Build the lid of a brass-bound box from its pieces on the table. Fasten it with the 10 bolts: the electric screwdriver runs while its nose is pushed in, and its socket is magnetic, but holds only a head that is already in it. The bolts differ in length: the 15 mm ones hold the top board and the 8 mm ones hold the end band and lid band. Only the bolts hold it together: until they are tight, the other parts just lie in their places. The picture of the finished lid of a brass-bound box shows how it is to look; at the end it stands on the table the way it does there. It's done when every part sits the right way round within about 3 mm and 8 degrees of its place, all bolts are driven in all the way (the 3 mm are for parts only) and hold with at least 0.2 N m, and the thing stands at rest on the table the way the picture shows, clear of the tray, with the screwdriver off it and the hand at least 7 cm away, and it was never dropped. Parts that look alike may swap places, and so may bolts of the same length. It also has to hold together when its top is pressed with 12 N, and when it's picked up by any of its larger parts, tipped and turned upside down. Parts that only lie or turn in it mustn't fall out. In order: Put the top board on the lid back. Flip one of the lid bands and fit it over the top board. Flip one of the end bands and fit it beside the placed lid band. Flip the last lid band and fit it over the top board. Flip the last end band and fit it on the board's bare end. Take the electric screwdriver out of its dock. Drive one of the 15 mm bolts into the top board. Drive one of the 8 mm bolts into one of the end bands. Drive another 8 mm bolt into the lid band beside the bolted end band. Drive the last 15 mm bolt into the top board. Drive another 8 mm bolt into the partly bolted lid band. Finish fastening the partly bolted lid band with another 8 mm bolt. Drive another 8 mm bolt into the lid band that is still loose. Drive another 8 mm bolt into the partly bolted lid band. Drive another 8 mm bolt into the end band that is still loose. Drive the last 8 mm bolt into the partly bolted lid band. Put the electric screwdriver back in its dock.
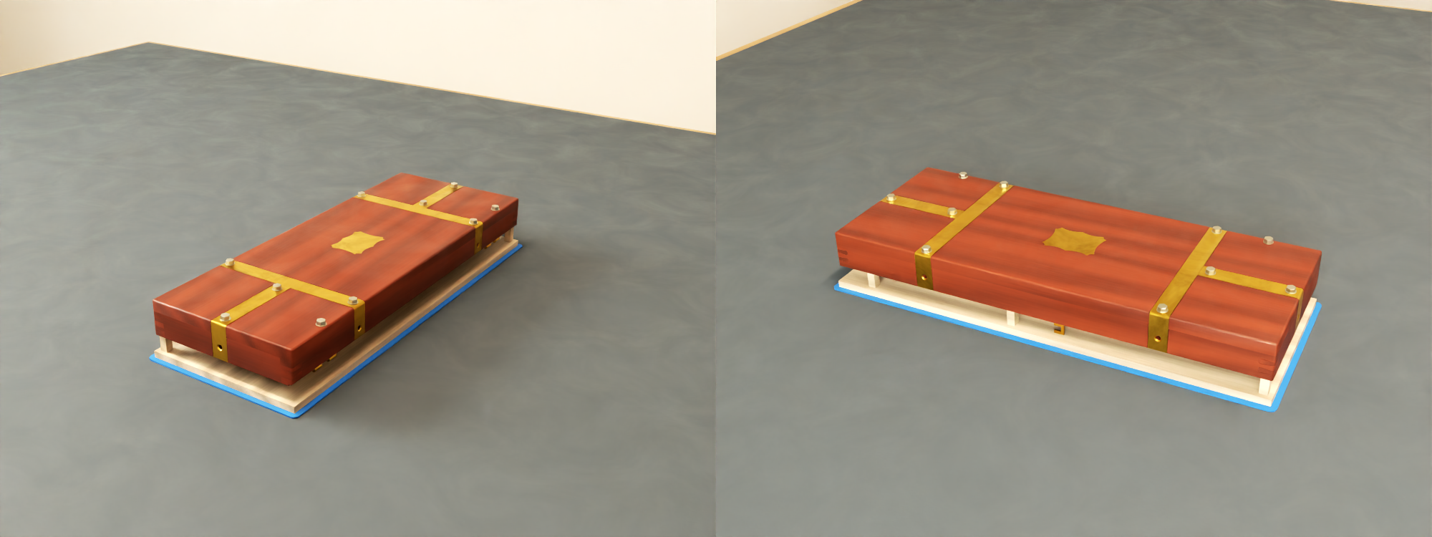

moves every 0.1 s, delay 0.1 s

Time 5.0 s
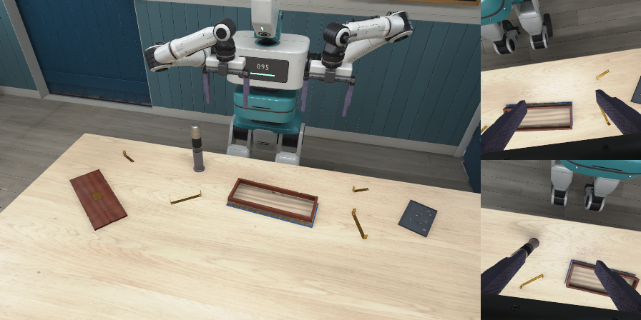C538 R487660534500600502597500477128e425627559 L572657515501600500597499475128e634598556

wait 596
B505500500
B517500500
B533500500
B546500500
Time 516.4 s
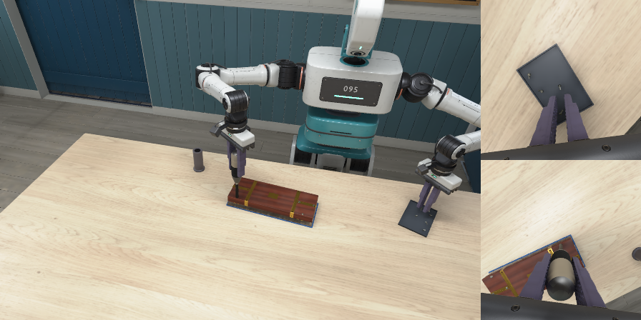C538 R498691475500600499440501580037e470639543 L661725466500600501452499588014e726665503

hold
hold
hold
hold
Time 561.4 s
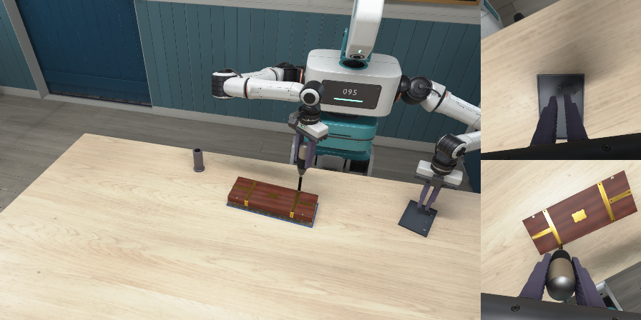C538 R554689483500600499440501580037e487633517 L663726468501600500586499450013e727668505

hold
hold
Re501509496
hold
hold
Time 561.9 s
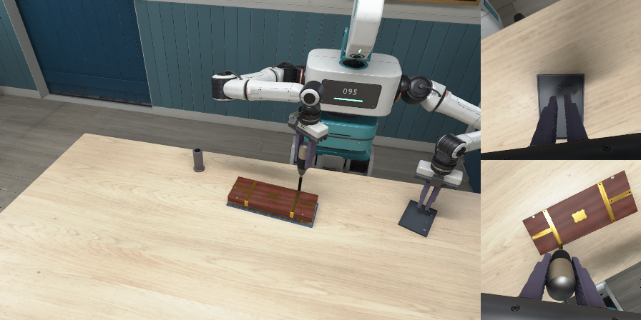C538 R555689483500600499440501580037e487635517 L663726468501600500586499450013e727668505

L500500500
hold
R500500500
R500502500
R500504500
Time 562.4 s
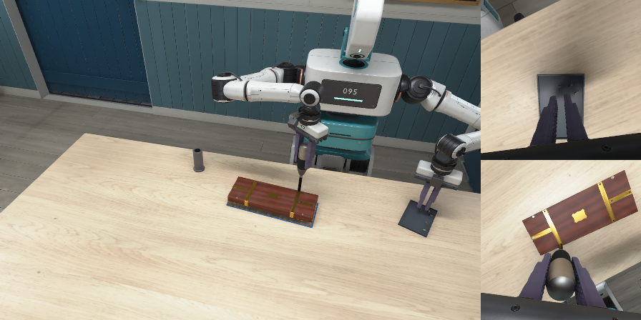C538 R554690483500600499440501580037e487636516 L663726468501600500586499450013e727668505

R500504500
R500505500
hold
hold
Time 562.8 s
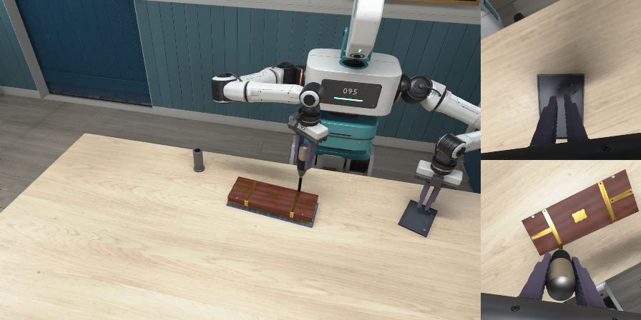C538 R555690483500600499440501580037e487636516 L663726468501600500586499450013e727668505

hold
hold
hold
hold
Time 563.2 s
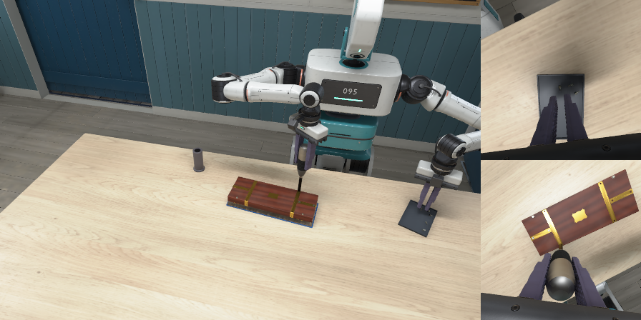C538 R554690483500600499440501580037e487636516 L663726468501600500586499450013e727668505

R500504500
hold
hold
hold
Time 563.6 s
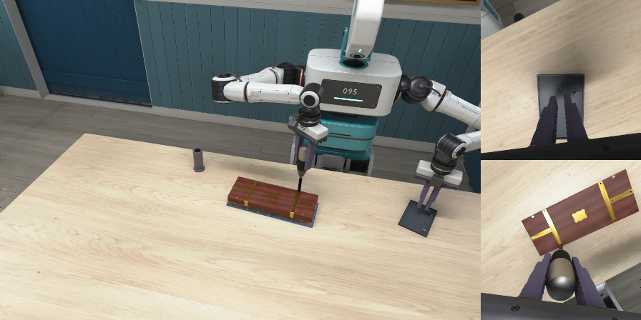C538 R555691483500600499440501580037e487637516 L663726468501600500586499450013e727668505

hold
hold
hold
hold
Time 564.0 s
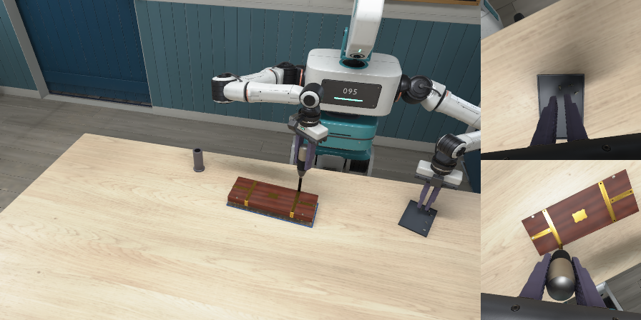C538 R555691483500600499440501580037e487637516 L663726468501600500586499450013e727668505

hold
hold
R500504500
hold
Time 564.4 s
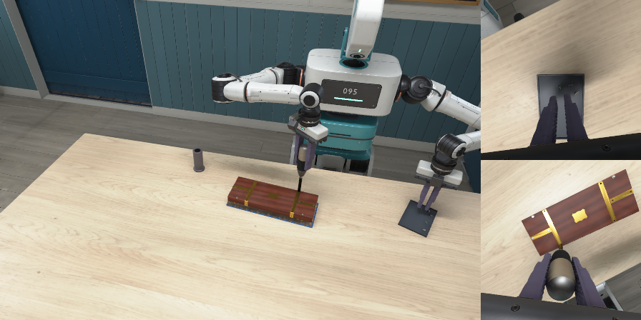C538 R555691483500600499440501580037e487637516 L663726468501600500586499450013e727668505

hold
hold
hold
hold
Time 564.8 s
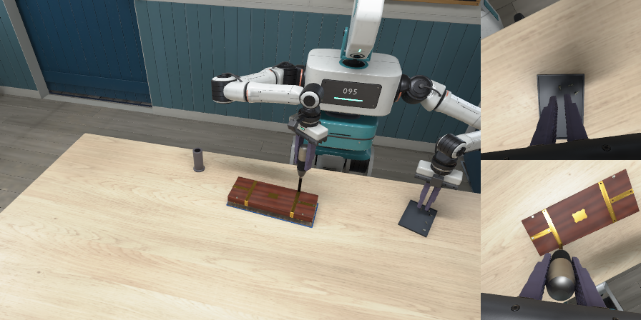C538 R555691483500600499440501580037e487637516 L663726468501600500586499450013e727668505

hold
hold
hold
R500504500
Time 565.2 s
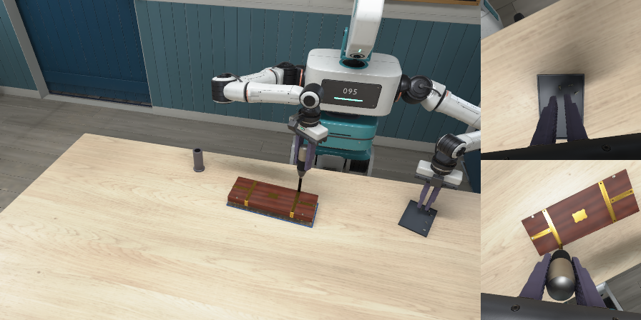C538 R555691483500600499440501580037e487637516 L663726468501600500586499450013e727668505

hold
hold
hold
hold
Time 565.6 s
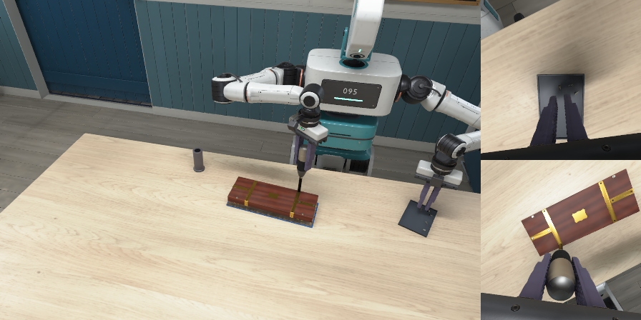C538 R555691483500600499440501580037e487637516 L663726468501600500586499450013e727668505

hold
hold
hold
hold
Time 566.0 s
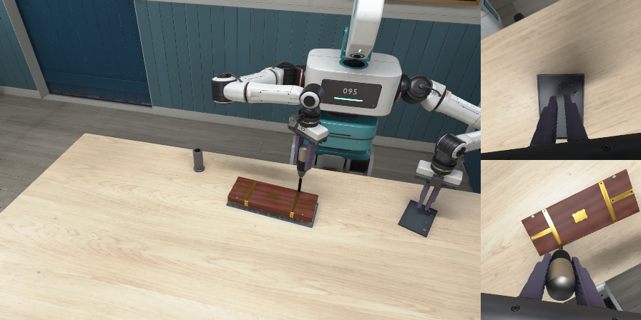C538 R555691483500600499440501580037e487637516 L663726468501600500586499450013e727668505

hold
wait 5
Re504540490
hold
hold
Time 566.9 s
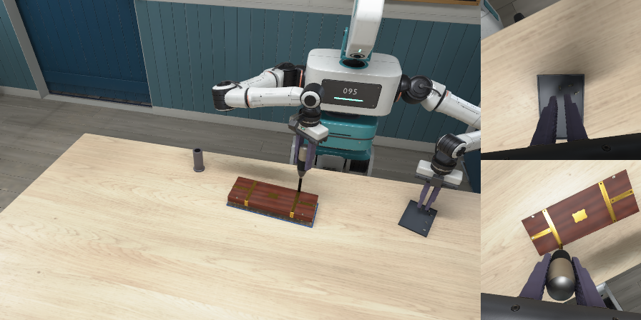C538 R555691483500600499440501580037e488643514 L663726468501600500586499450013e727668505

hold
hold
hold
hold
